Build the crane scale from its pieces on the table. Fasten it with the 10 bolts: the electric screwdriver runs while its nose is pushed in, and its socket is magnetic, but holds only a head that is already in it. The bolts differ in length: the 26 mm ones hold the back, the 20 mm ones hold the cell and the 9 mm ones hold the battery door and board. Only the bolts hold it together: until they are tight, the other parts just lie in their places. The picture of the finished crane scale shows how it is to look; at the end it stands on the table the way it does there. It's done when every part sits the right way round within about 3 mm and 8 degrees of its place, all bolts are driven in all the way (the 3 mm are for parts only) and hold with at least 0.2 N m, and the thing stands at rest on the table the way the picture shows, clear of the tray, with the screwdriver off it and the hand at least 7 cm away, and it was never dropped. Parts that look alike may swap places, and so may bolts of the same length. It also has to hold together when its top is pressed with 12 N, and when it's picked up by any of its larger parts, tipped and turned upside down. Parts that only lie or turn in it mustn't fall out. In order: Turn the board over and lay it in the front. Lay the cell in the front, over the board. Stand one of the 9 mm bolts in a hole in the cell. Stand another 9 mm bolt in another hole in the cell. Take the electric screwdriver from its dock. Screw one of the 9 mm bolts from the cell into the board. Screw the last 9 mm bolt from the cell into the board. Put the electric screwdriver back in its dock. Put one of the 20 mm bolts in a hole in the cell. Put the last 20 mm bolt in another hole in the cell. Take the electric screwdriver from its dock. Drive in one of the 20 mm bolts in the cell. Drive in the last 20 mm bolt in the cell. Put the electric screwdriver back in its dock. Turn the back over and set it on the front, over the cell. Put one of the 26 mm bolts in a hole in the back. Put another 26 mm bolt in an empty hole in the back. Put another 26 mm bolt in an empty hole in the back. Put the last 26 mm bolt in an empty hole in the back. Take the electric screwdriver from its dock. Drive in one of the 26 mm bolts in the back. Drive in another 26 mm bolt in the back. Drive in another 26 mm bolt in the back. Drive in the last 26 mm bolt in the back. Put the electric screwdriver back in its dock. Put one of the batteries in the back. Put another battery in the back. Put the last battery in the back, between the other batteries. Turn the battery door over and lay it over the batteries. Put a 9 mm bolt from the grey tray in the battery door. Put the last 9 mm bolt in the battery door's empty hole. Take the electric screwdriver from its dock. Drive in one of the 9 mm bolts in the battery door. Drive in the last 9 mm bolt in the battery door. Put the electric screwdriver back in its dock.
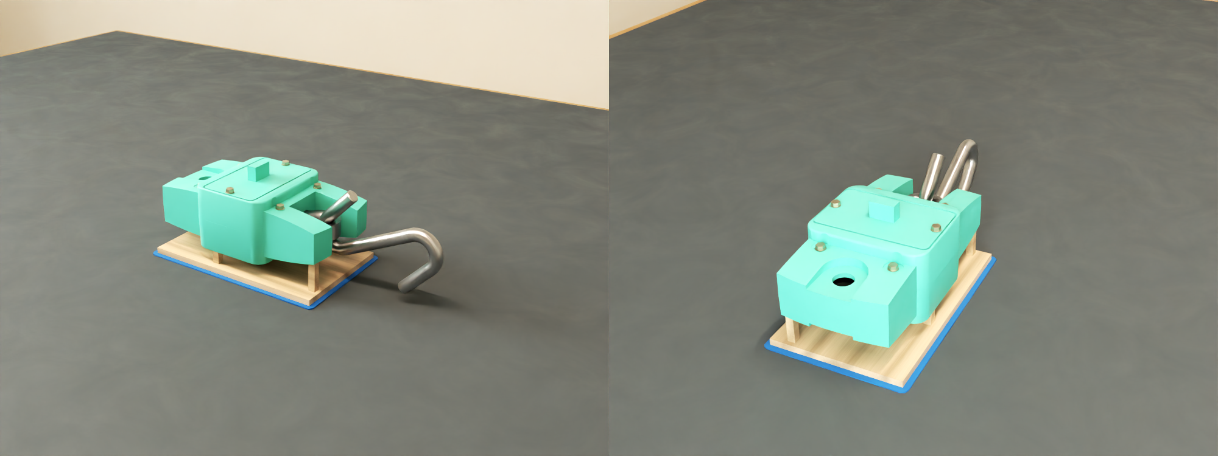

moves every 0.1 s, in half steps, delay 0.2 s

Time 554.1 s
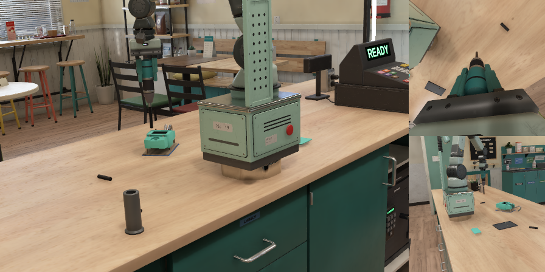C515 R455565678500600500401500488036e516454664

R514514601503528499500
R516518597500528500500
R514524586500526500500
R512530572502522501500
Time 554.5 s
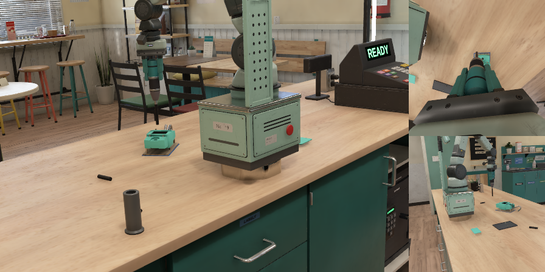C515 R458568700500600500400500509036e512455670

R509532552500514500500
R505534534500510500500
R503530516
R500520506
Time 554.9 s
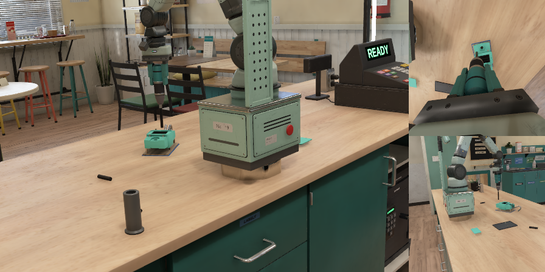C515 R460575714500600500403500523036e506458677

R499510502
hold
hold
hold
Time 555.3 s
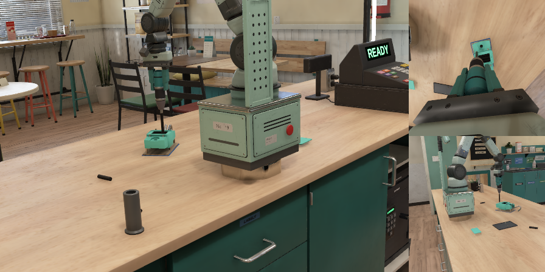C515 R460579716500600500403500525036e502460680

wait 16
R500500500
R500502500
R501504498
R499506497
R498506499
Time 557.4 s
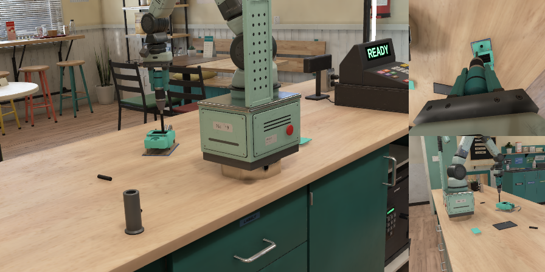C515 R460580715500600500403500525036e502461680

R497504501
hold
R499500497
R501500498
